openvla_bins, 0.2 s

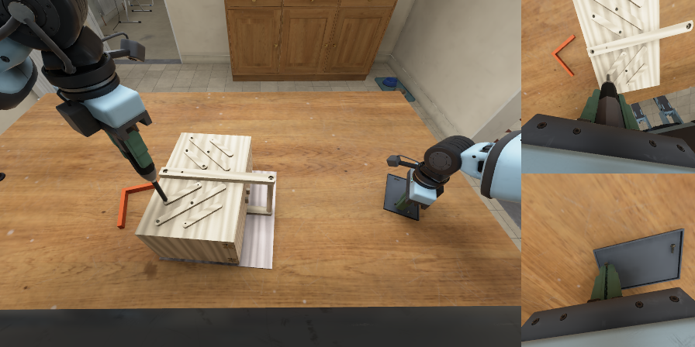R 411 90 636, 0 63 78, 43 -71 57, 2. L -209 -31 365, 0 63 77, 85 40 -33, 29. Base. Camera 581, 0 -62 -78

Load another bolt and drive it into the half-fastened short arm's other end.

128 128 128 128 128 128 0 128 129 129 128 128 128 0 128 128 128
